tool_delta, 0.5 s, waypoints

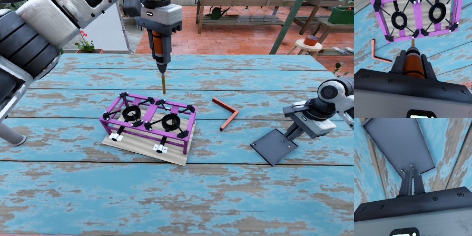R 409 440 284, 0 100 -1, -25 1 97, 7. L -45 201 401, 0 100 0, -78 0 62, 34. Base. Head 0 50. Camera 476, 0 77 64, 100 0 0

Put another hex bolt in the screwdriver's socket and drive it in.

R500501522500500499502 L500500499500500500490 B500500500
